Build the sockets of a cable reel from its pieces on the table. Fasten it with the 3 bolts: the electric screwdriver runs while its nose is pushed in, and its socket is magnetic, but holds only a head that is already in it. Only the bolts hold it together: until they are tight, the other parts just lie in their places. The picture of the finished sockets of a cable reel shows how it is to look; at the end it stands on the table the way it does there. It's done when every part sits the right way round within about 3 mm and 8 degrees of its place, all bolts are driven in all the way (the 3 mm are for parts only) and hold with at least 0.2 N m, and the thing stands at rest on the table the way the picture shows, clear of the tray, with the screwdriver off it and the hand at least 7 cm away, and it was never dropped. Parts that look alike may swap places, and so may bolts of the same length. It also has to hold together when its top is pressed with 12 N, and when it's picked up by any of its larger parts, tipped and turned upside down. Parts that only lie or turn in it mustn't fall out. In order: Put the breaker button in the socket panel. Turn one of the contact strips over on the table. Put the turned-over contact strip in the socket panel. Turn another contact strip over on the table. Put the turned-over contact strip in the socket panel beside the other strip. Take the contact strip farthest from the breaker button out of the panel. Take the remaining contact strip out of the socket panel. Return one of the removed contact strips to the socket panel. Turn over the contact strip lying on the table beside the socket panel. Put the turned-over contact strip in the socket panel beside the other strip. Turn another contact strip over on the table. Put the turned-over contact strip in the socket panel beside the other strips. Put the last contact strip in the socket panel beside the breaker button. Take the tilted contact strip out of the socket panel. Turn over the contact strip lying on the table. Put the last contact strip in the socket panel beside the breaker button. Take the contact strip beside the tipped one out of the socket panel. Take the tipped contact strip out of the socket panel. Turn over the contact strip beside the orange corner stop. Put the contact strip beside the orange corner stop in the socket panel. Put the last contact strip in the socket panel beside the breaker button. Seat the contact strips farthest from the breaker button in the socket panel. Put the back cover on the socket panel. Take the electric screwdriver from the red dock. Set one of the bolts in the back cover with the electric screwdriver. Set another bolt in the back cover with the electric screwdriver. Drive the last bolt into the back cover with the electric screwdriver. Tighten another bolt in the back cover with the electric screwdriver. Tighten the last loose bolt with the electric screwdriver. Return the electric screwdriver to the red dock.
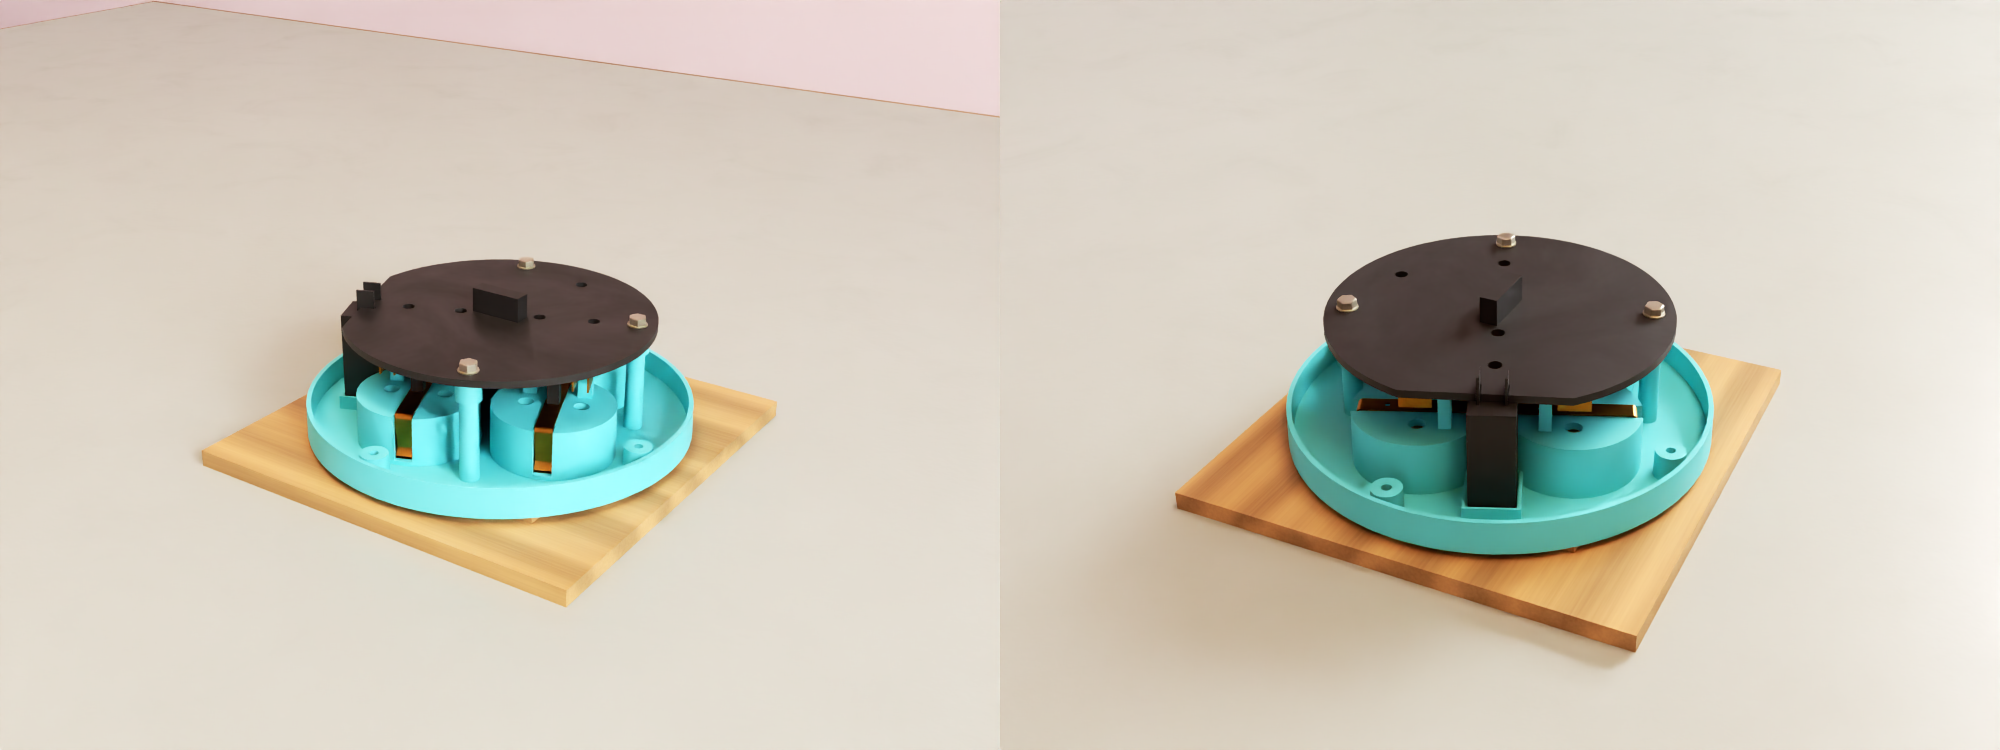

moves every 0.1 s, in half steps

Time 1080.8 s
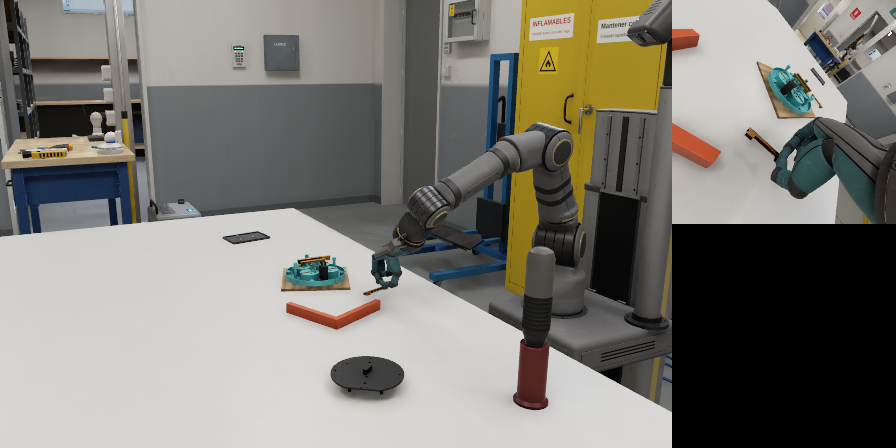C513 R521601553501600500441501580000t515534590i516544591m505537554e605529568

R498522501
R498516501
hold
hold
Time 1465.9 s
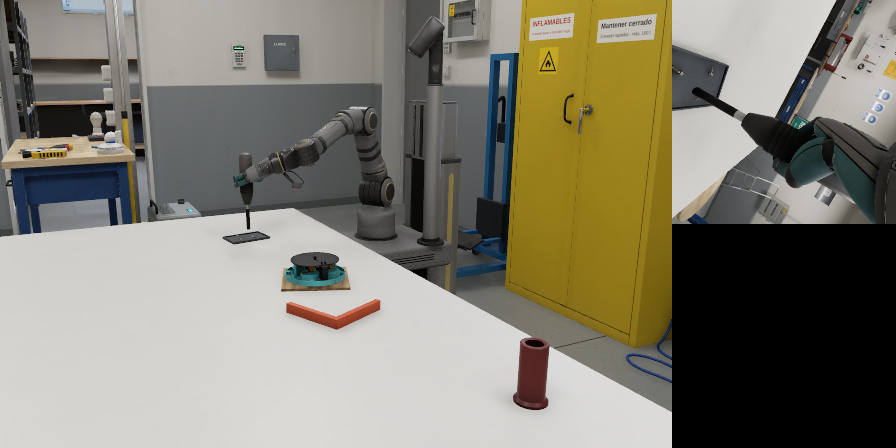C513 R426566680426540555441501420000t513537600i517543602m504534600e517527741

hold
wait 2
R501496502497502499500
hold
hold
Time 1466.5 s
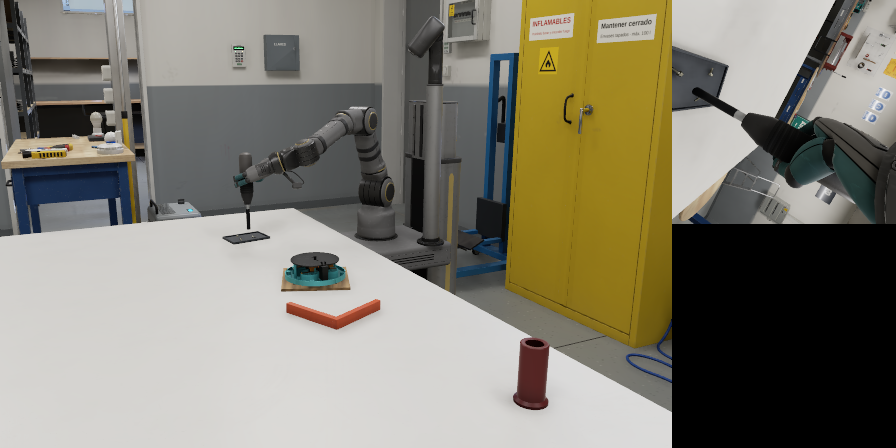C513 R426566680427540555440501420000t513537600i517543602m504534600e517527741

R498498501
hold
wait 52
Ri499481489
hold
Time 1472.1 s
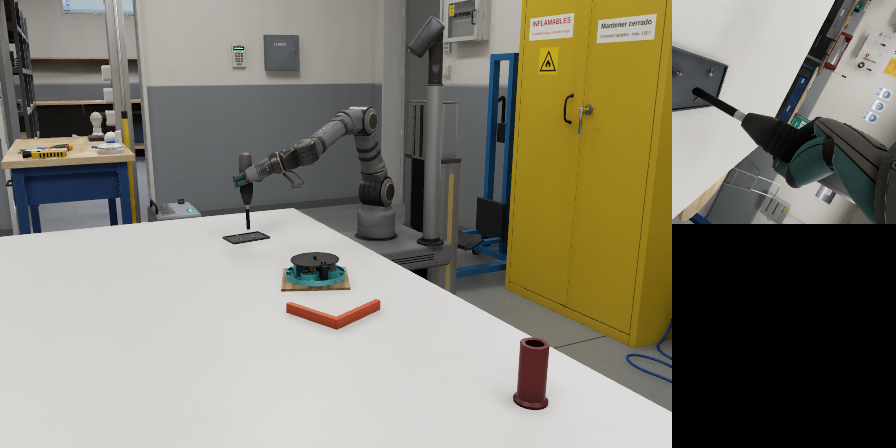C513 R426566680427540555440501420000t513537600i517543602m504534600e517527741

hold
hold
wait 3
B500506500
B500518500
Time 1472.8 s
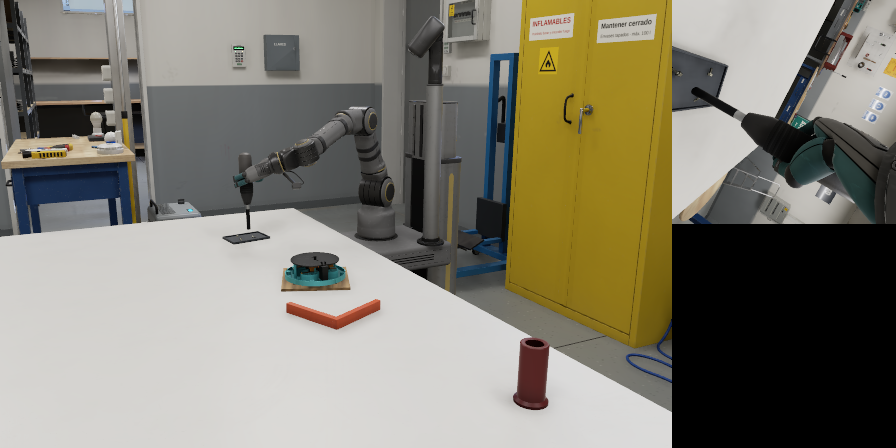C513 R426566680427540555440501420000t513537600i518543602m504534600e517527740

B500532499
B501545499
B501554499
B501561498
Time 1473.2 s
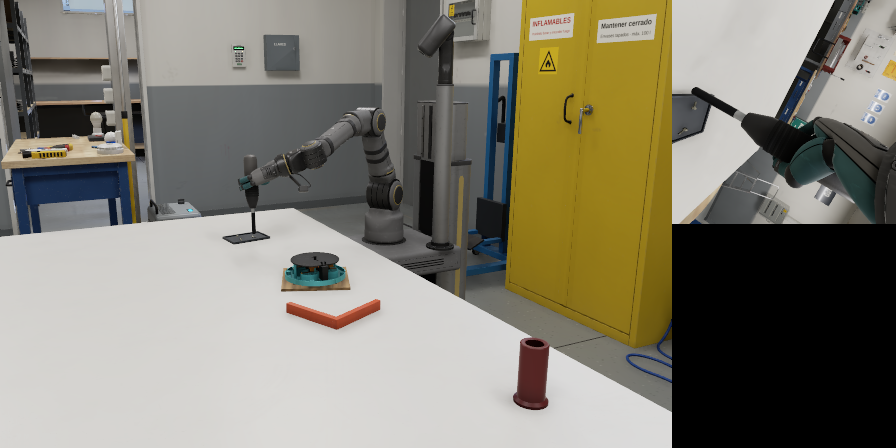C513 R432566664427540555440501420000t513537600i518543602m504534600e523527725

B501564498
B501564498
B501560499
B501553499
